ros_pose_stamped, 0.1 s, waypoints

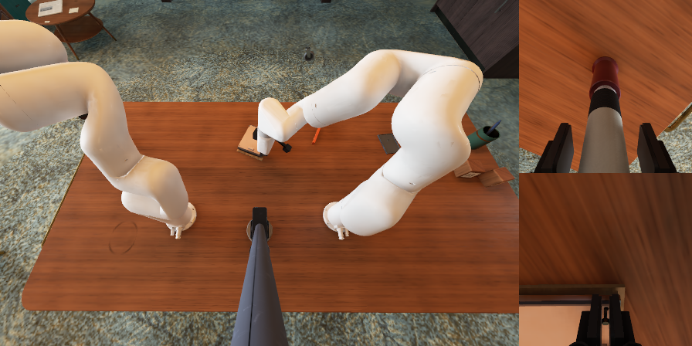R 344 -24 66, 0 3 -100, -92 39 1, 6. L 437 674 197, 0 0 -100, -53 85 0, 52. Camera -100 0 786, 42 0 -91, 0 -100 0
right_pose: {position: {x: 0.3438, y: -0.0237, z: 0.0657}, orientation: {x: -0.551, y: 0.834, z: 0.011, w: 0.010}}
right_gripper: {position: 0.0056}
left_pose: {position: {x: 0.4371, y: 0.6741, z: 0.1975}, orientation: {x: -0.277, y: 0.961, z: -0.001, w: 0.001}}
left_gripper: {position: 0.0516}

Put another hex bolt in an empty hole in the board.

right_pose: {position: {x: 0.3442, y: -0.0221, z: 0.0615}, orientation: {x: -0.551, y: 0.835, z: 0.008, w: 0.004}}
right_gripper: {position: 0.0000}
left_pose: {position: {x: 0.4375, y: 0.6744, z: 0.1984}, orientation: {x: -0.277, y: 0.961, z: -0.001, w: 0.001}}
